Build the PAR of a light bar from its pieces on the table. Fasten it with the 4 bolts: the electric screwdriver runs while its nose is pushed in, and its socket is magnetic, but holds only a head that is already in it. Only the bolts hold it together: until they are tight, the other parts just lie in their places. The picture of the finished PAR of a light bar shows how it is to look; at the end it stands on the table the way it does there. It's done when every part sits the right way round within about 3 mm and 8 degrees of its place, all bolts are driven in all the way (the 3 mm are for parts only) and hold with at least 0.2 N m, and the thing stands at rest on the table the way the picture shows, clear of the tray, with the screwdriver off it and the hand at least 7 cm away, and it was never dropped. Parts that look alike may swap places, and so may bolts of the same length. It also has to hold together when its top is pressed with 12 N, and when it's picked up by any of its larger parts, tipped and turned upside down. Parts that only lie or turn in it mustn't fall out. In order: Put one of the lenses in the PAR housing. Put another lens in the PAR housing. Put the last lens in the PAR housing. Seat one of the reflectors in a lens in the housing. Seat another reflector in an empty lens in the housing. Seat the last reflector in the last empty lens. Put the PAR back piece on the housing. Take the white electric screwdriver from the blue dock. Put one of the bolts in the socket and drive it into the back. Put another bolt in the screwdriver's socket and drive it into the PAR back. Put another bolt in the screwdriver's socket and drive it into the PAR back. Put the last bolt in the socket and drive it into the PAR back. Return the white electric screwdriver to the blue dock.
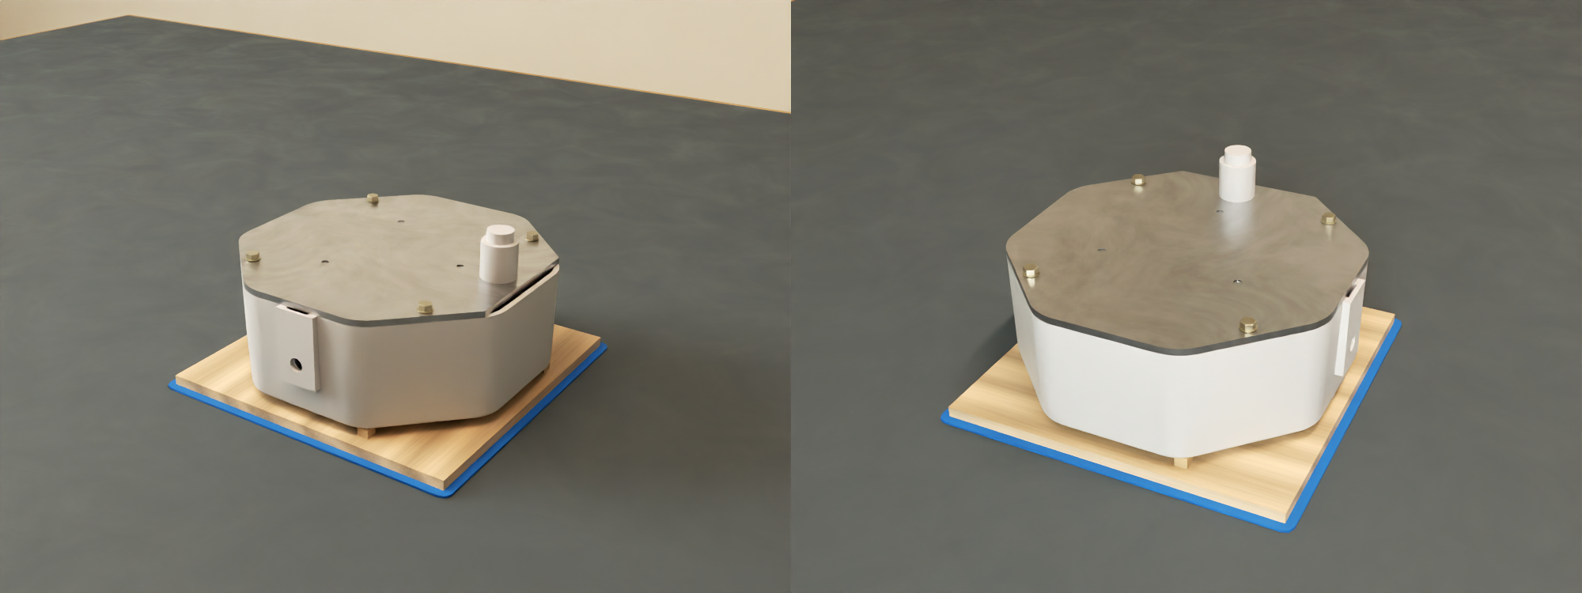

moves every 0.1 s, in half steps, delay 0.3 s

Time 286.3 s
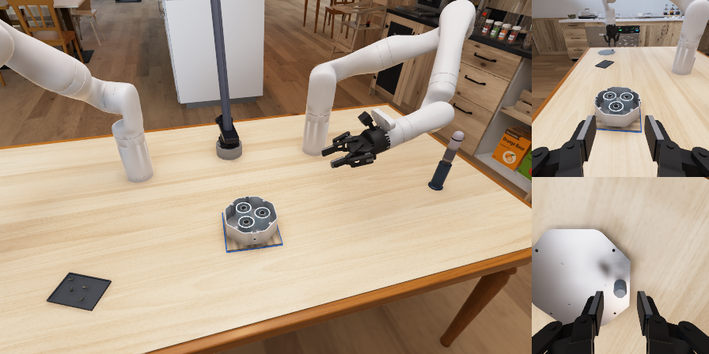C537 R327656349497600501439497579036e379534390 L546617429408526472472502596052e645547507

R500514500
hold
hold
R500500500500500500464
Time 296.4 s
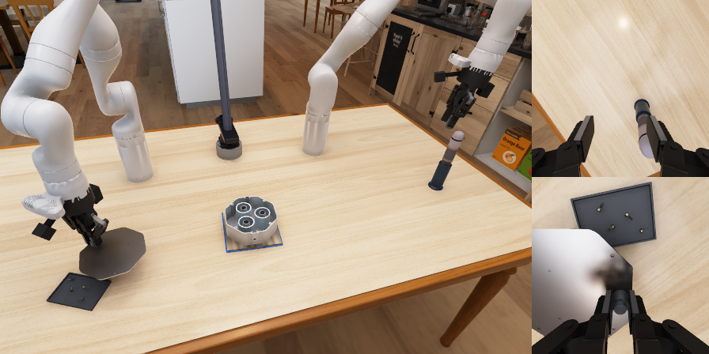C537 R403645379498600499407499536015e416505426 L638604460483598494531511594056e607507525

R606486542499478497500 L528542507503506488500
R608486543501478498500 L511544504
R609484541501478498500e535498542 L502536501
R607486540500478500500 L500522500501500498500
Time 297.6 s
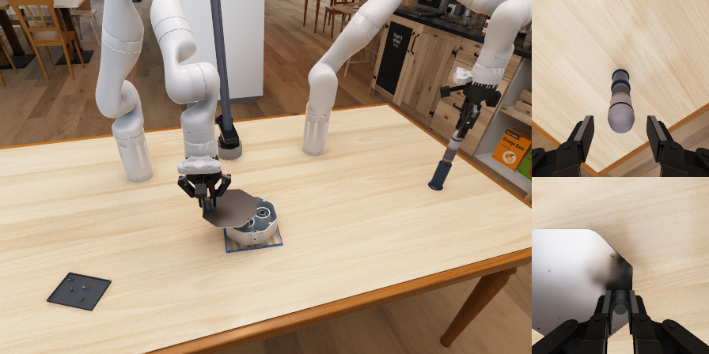C537 R468637403500600499401500490015e435503450 L652615464500600500540500592056e609508523

R520534510
R507534503499498497500
R499528502
R498516499
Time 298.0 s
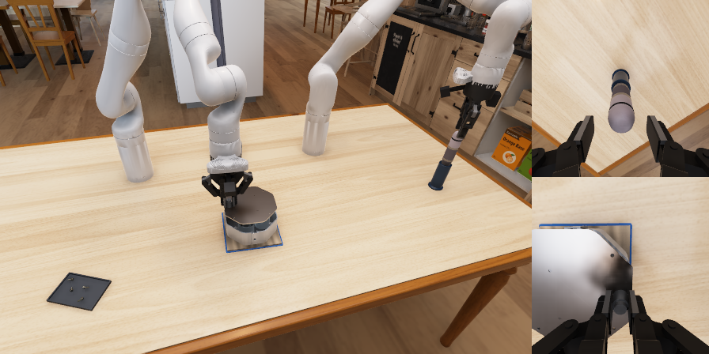C537 R479641408501600499402500482015e442506451 L652615464500600500540500592056e609508523

hold
hold
R500498500500500500500
hold
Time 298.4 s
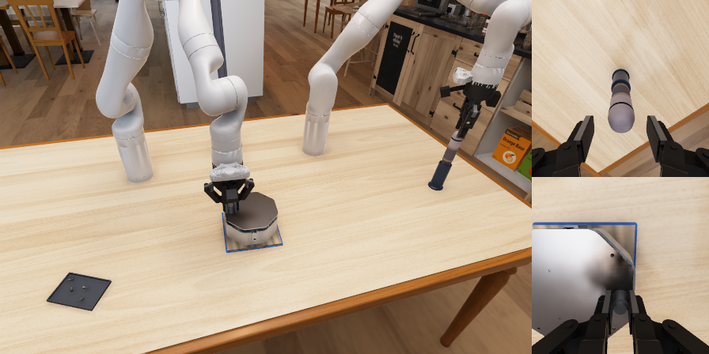C537 R479646408501600498402501482015e445508449 L652615464500600500540500592056e609508523

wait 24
R502502501 L500508500
R502506501 L500516500
R500510500 L500530500
R500510500 L500536500
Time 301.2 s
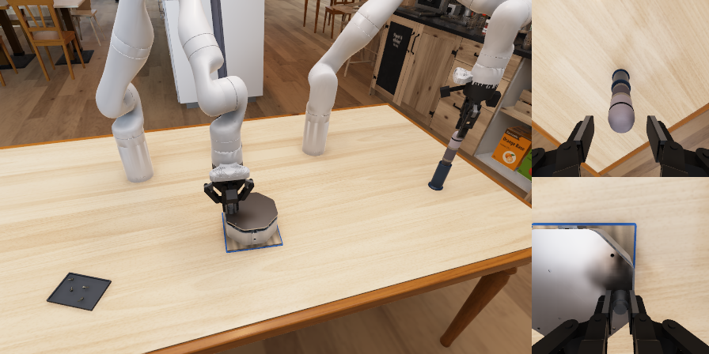C537 R479646408501600498402501482015e445508449 L652615464500600500540500592056e609508523

R500508500 L502540501
R500506500 L503536503
R500506500 L502536501
L500534500
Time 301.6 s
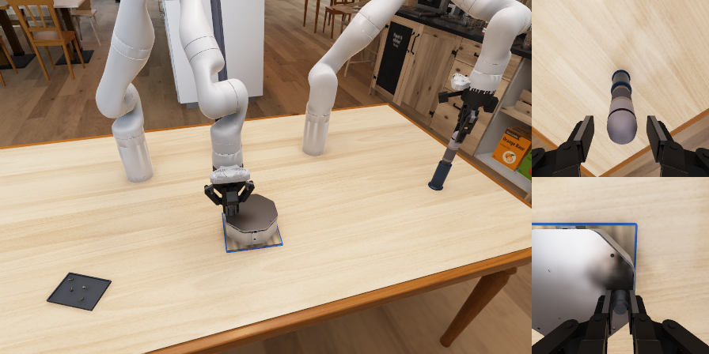C537 R480648408501600498402501482015e446509448 L652620464500600500540500591056e611510523

L501526498
L500518500
hold
hold
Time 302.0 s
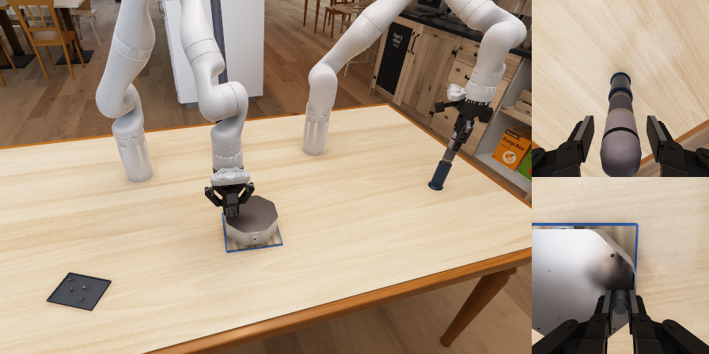C537 R480649408501600498402501482015e447510448 L652628464500600500540500591056e614512522

hold
L502500501500500500460
L500500500500500500460
L500500500500500500460
L500500500500500500460
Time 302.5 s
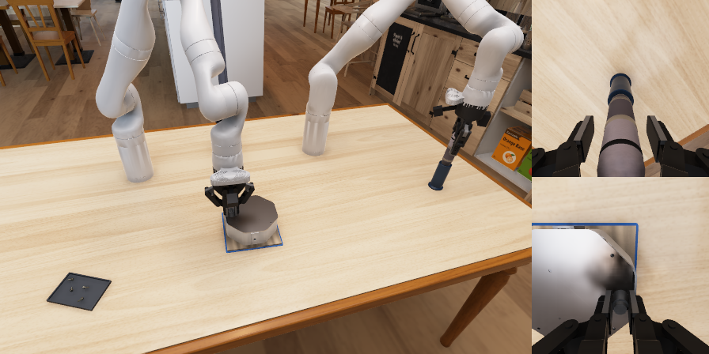C537 R480649408501600498402501482015e447510448 L652630464500600500540500592056e615513522

L500500500500500500490
L500500500500500500490
L500500500500500500490
R498502499
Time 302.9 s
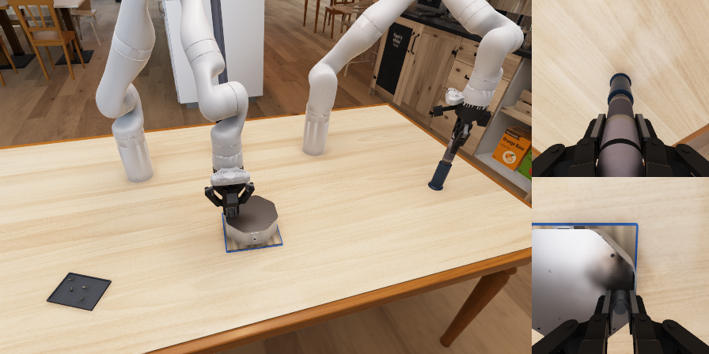C537 R480649408501600498402501482015e447510448 L652630464500600500540500592033e615513522

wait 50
R500502500500500500516
hold
hold
hold
hold
hold
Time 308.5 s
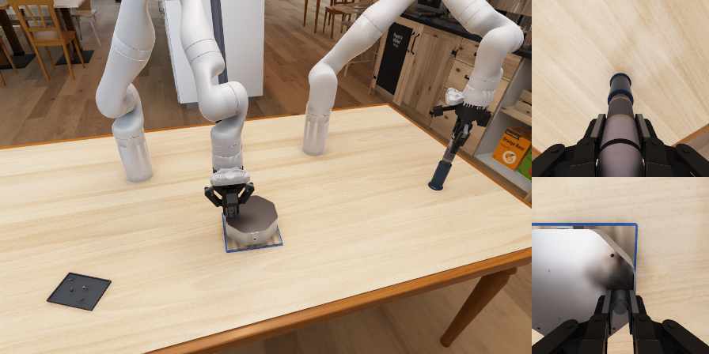C537 R479649408501600498402500482018e447510448 L652630464500600500540500592033e615513522

R500496500
R500488500
R498478499
R493464495500502500500
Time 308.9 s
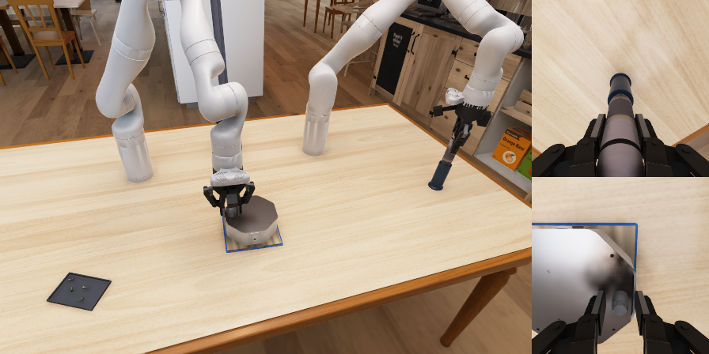C537 R479650408501600498402501482032e447510447 L652630464500600500540500592033e615513522

R483456489500510500500
R465462480500520500500
R443478469500532500477
R423494457500544500500
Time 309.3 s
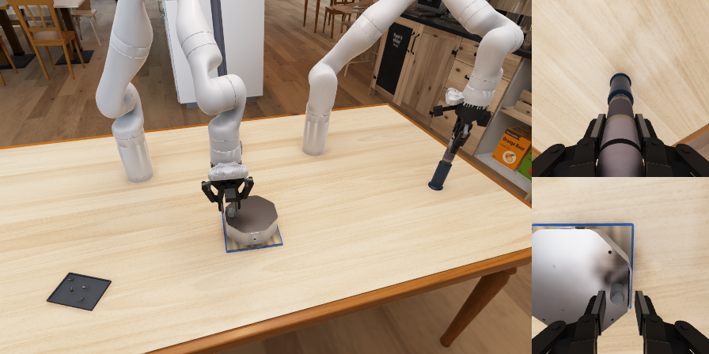C537 R478644408501600498401501483032e444508449 L652630464500600500540500592033e615513522

R412502446500552500500
R407508442502556501500
R405506441502556501500
R402510442500556500500
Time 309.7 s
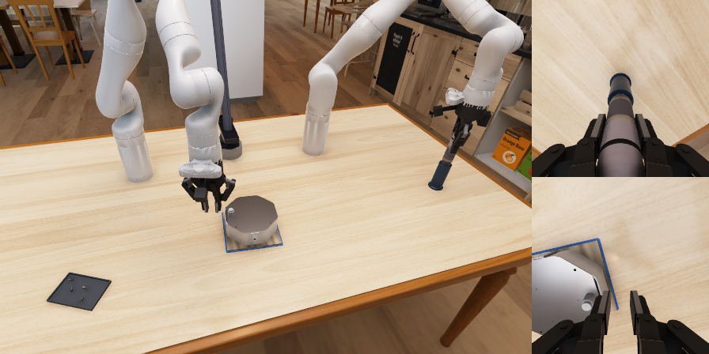C537 R466640401501600498400501509010e438504449 L652630464500600500540500592033e615513522

R400514443500556500500e493510463
R402518444499556502500
R404518443499556502500
R405518446500556500500
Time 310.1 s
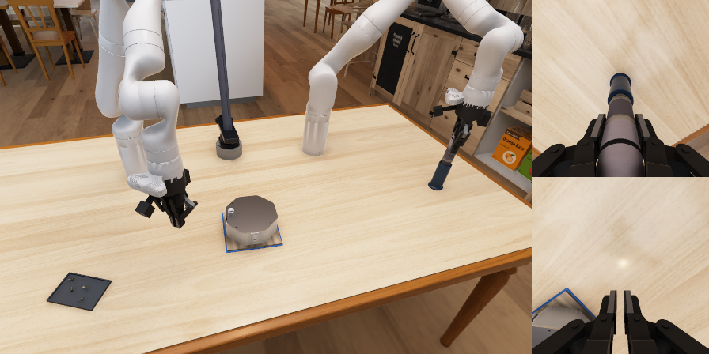C537 R446642389500600498412501548007e434505442 L652630464500600500540500592033e615513522

R406516444500556500500
R406518444500556500500
R408520444500554500500
R414524447500550500500
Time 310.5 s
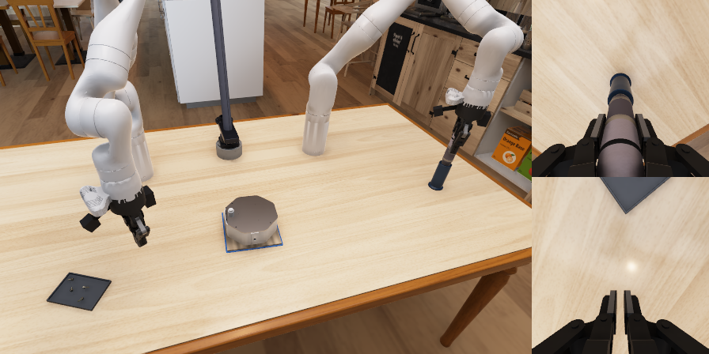C537 R426646377499600499438500579007e433508432 L652630464500600500540500592033e615513522

R428526454500542500500
R440532466499534502500
R458538477499524502500
R476546484500514500500
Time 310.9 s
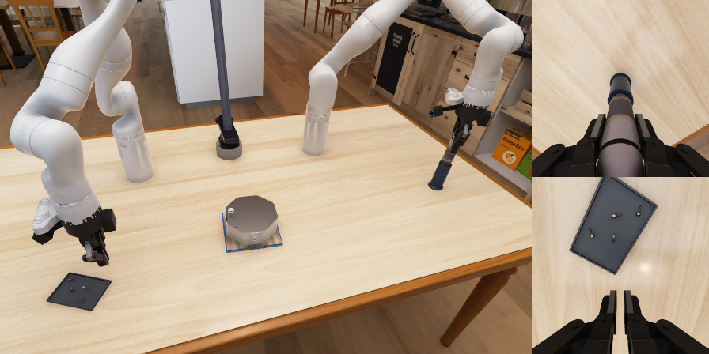C537 R408650366499600500471500596007e430514419 L652630464500600500540500591033e615513522

R488548491500506500500
R496536494
R501520498
R500508500
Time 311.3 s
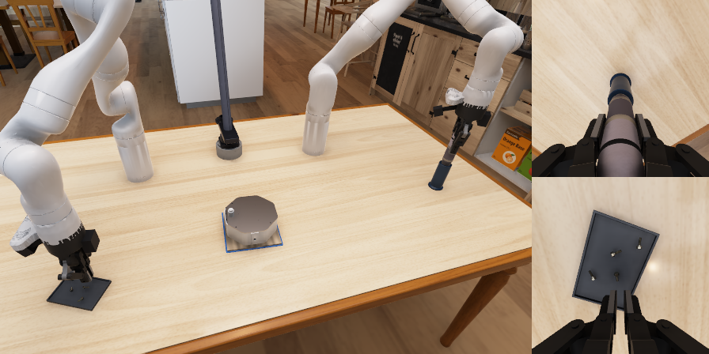C537 R401659362498600500487499599007e428521408 L652630464500600500540500591033e615513522

hold
hold
hold
hold
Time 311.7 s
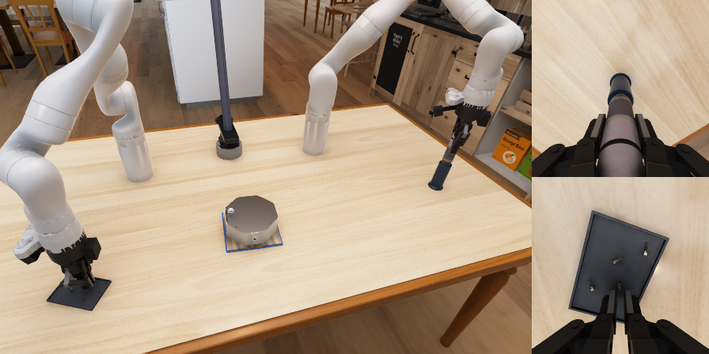C537 R400663361498600500487500599007e428524405 L652630464500600500540500592033e615513522

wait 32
R500504500500496500500
R500508500500492500500
R500512500500488500500
R501512498498486499500
R500510500500490500500
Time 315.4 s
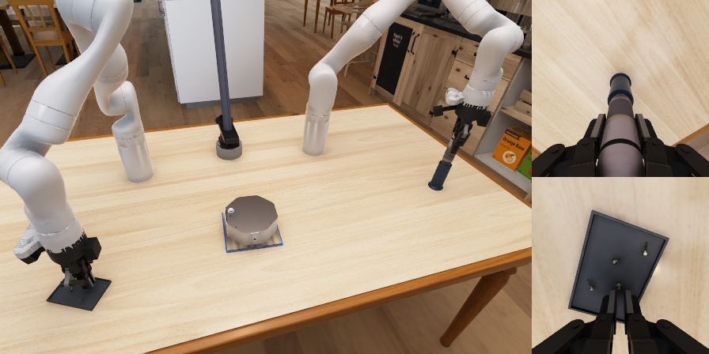C537 R400663361498600500486500599007e428524405 L652630464500600500540500592033e615513522

R500506500500494500500
hold
hold
R500504500500500500495
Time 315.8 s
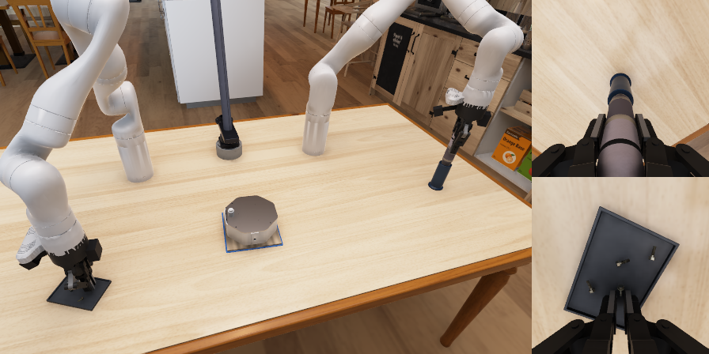C537 R400665361498600499478500597007e426524404 L652630464500600500540500592033e615513522

hold
R500504500500500500494
hold
hold
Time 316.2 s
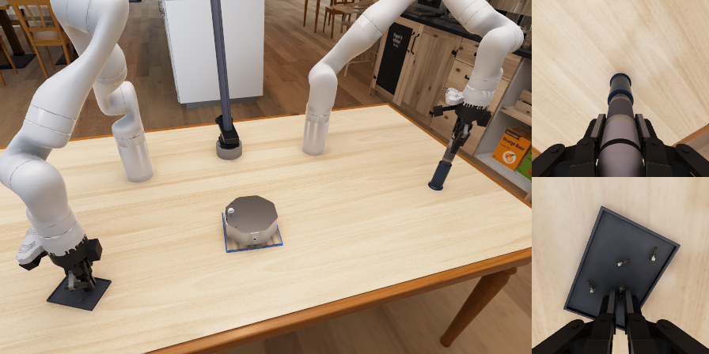C537 R400665361498600499477500597006e426524404 L652630464500600500540500592033e615513522

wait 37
R502500501 L500496500
R502492501 L500490500
R504478501500498500500 L500478500
R504464501500494500500 L502462501
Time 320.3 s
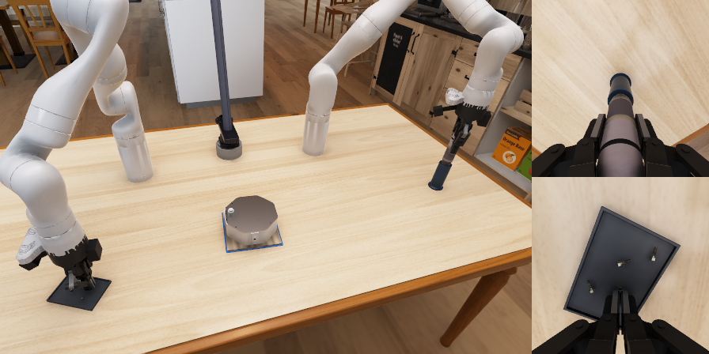C537 R400665361498600499477500597001e426524403 L652630464500600500540500592033e615513522

R509460504503486497500 L502446501
R518464503504474495500 L501434498
R527472502506464491500 L500428496
R531484504506456490500 L501428498
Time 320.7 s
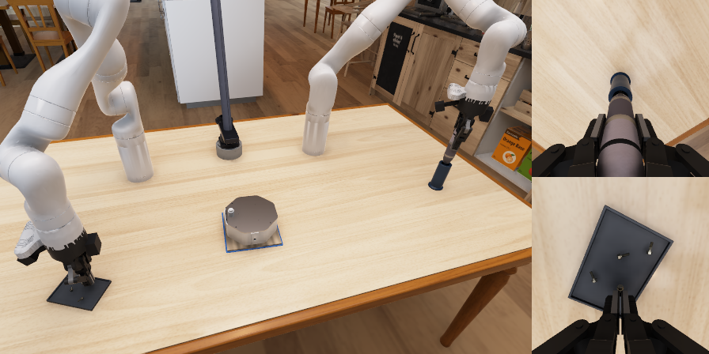C537 R401660362499600499474500596001e426522406 L652625464500600500540500592033e613511522

R532488506506450490500e482496497 L497430497
R536488506505448487500 L486436492
R540488507503448486500 L465444484499500502500
R538490508504448484500 L437454473497500503500
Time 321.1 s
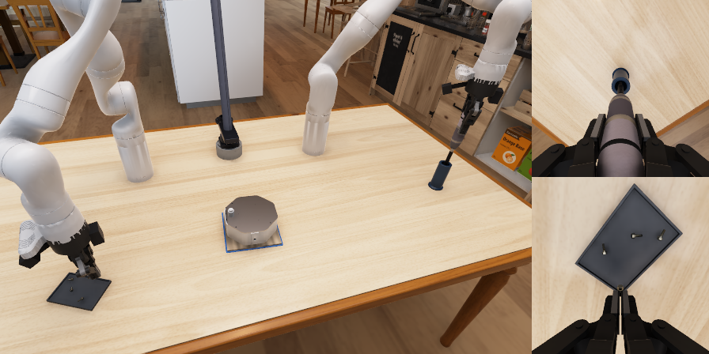C537 R406655362504600504448499586001e423519409 L652610464500600500540500592033e608508523

R536490508502448484500 L418460463496500505500
R536490506502450484500 L405464458495500507500
R538490506500450483500 L402466455495500507500
R536488506498450482500 L401470452493502506500e460484497
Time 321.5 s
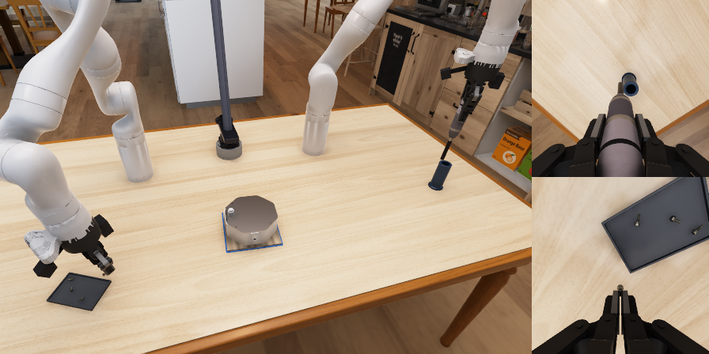C537 R414653364511599509420503560001e419517408 L643600459499600498540503592033e601504523

R534488507499450480500 L401474450493500508500
R535488505499452480500 L402474455494500509500
R536490508497452480500 L400472454494500509500
R535490509495452479500 L402476455495500507500
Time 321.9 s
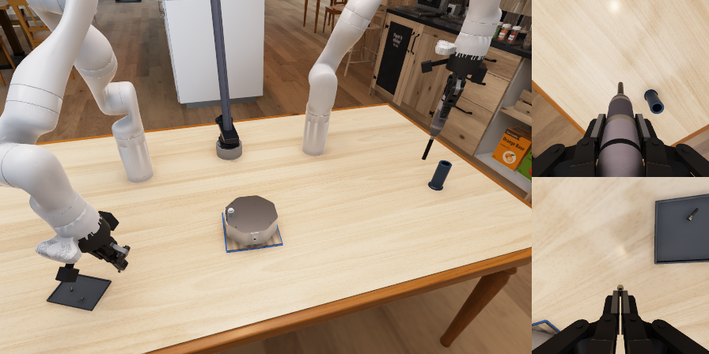C537 R421650365519597515405514527001e414517407 L622593450495600494540508591033e591499522

R536490508495452479500 L402482455495500507500
R536490506495452479500 L397488455493500508500
R536490506494452478500e486510486 L397490455493500508500
R535488505492452476500 L401490457493500506500
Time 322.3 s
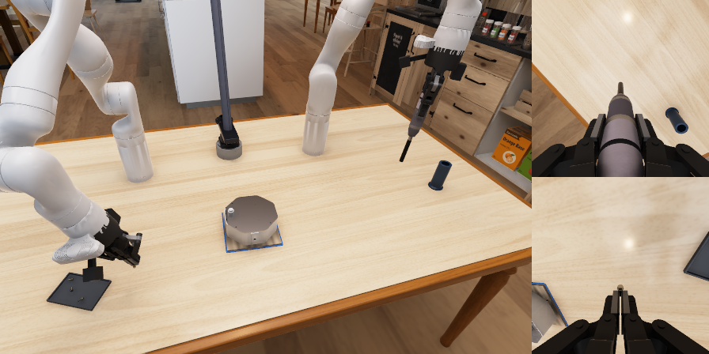C537 R428648366526594520404528492001e409518405 L602588440490599491539513591033e583496520

R534490507492454476500 L404492456495500507500
R536490508492454476500 L399498451495500507500
R536488508491454475500 L397504451493500508500
R536488506489456472500 L396506448493502508500
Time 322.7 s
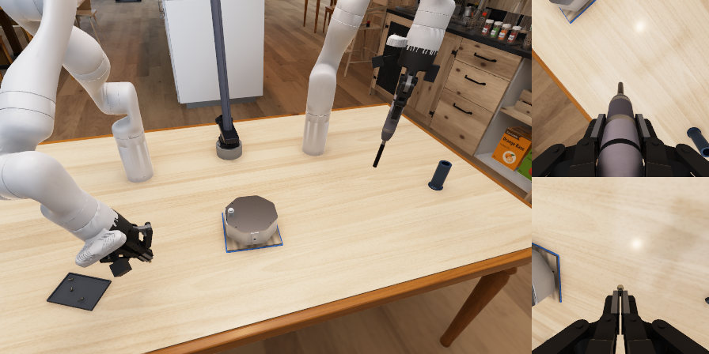C537 R436646367533591526419541459001e405519403 L581587431486598486539518590033e577495518

R536490506489456472500 L397506451493500508500
R538490508489456472500 L396506453493500506500
R538488508489456472500 L398506453493500506500
R533486509488458471500 L401508452493500506500
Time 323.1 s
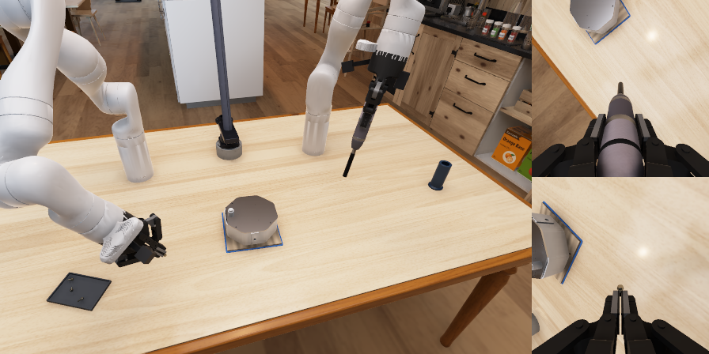C537 R444644368539586532445550433001e401521400 L559588421481597483538524589033e576495512

R534488507486458471500 L401508450493500508500
R535490509486460469500 L401508450493500508500
R538490508485460468500 L401512452493500508500
R536490508485460468500 L398518453493500506500
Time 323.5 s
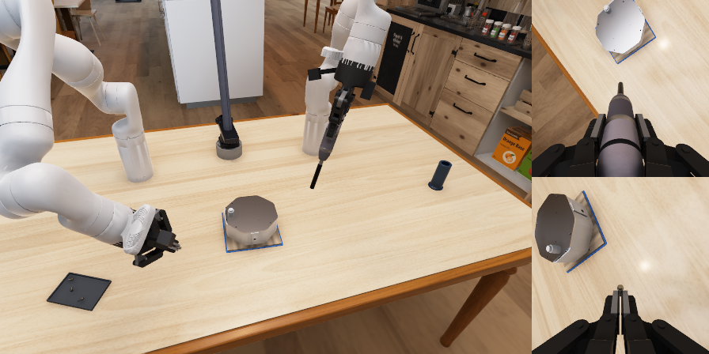C537 R451641369545581538480550416001e397524396 L538590411477595479537528589033e578496503

R536488506483460467500 L397520455493500506500
R536488506483462467500 L399520456493500508500
R536488506483464467500 L405520456491500507500
R536488506483464467500e490524481 L407518457491500507500
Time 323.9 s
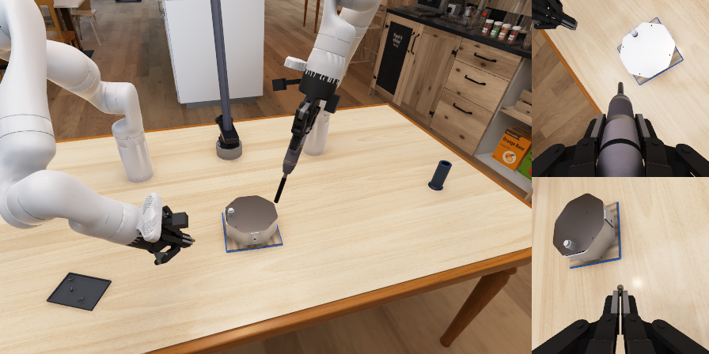C537 R460639371550575543516541410001e393528393 L516593401472593476535533587033e577499490

R533490504481464467500 L420514462493500506500
R535490505483466467500 L443510471
R528494505486472471500 L469504481497500503500
R521494502489482479500 L488502491
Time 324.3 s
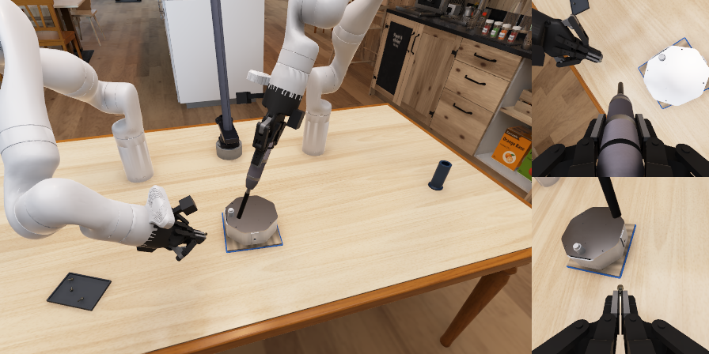C537 R467636372555568548548521415001e390533389 L496598393468591472534539586033e571503476

R510498502493490486500 L499498497497500501500
L503498499
hold
hold
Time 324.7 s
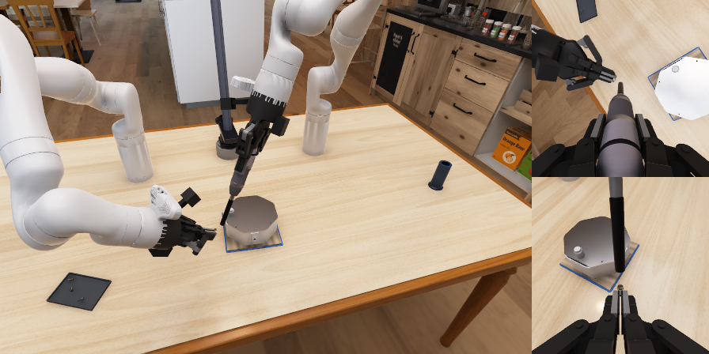C537 R473635373558563551564503424001e388539385 L490599390467590471533540585033e567505470

hold
hold
hold
hold
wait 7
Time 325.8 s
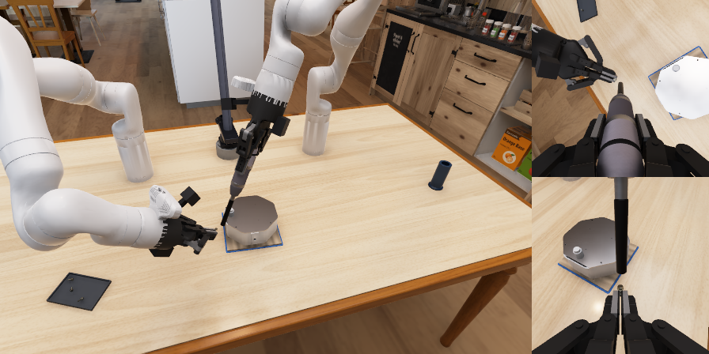C537 R473635373559563551565501424001e387539385 L490599390467590470533540585033e567505471

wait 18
R502500501
R504502501 L502498501
R507502505
R511504511
R513502511
R512498507
R510494502
R507492503
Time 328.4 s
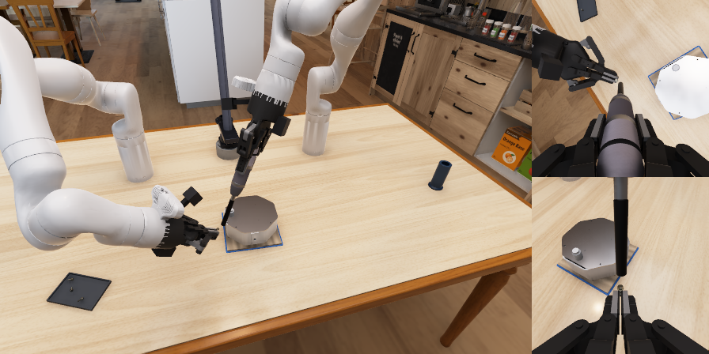C537 R474635374559563551565501424001e387539385 L491599390467590470533540585033e567505471

R505492504 L500498500503490503500
R503494503 L500498500511470511500
L500498500516456515500
R502496501 L500498500518450516500
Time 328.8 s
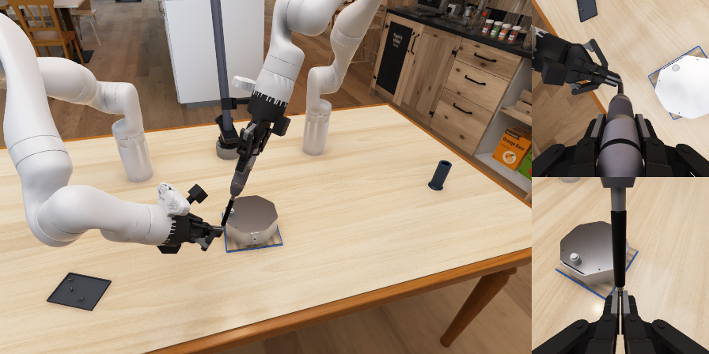C537 R477635375559563551565501424001e389538385 L491599390467590470533540585033e567505471

L500500500519448518500
L497500501519448518500
L497500501517448517500
L497500503518448516500
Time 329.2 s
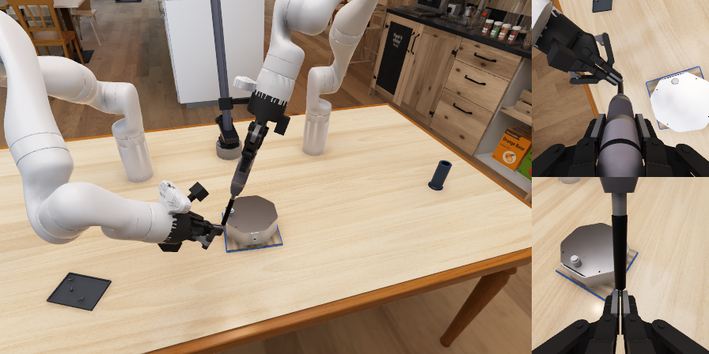C537 R477634376559563551565501424001e389538386 L491598389467590471505533594033e565503473

L501500503519448518500
L502500501519450518500
L497498501519450516500
L497498501519448516500
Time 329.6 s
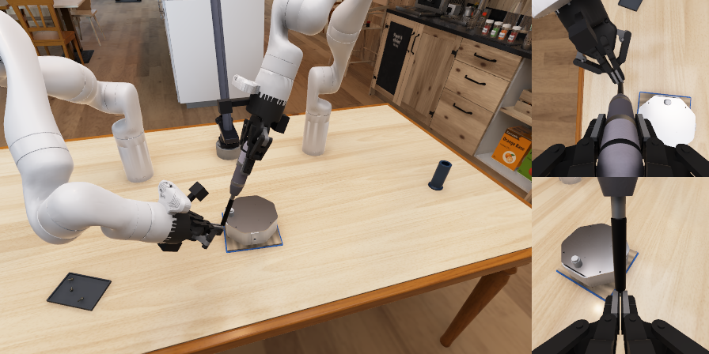C537 R477634376558563552565501424001e389538386 L491599389468590470466519592033e561502475

L498500499519450516500
L500500500518452516500
L498500499515462512500
hold
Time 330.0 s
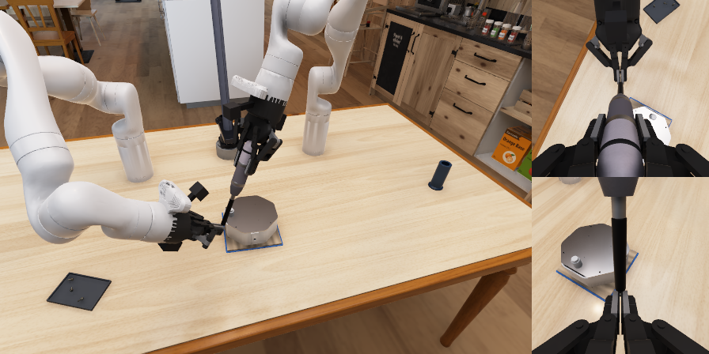C537 R477634376558563551565501424001e389538386 L491599389468590470433501574033e557501477

L500500500501498503500
L500498500498506499500
L500498500498508499500
L500498500499508497500
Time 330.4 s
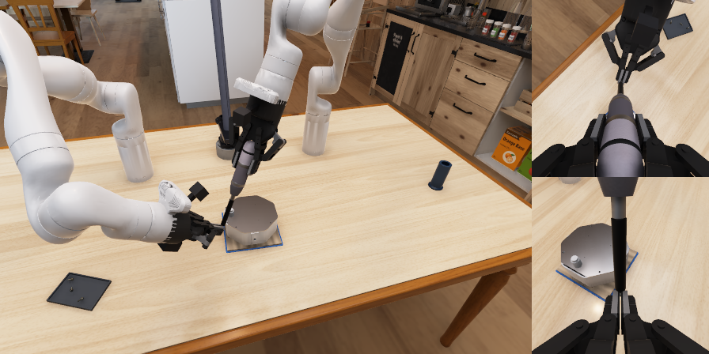C537 R477634375558563551565501424001e389538386 L491599389468590470416488554033e555500478

L500500500498506499500
hold
hold
hold
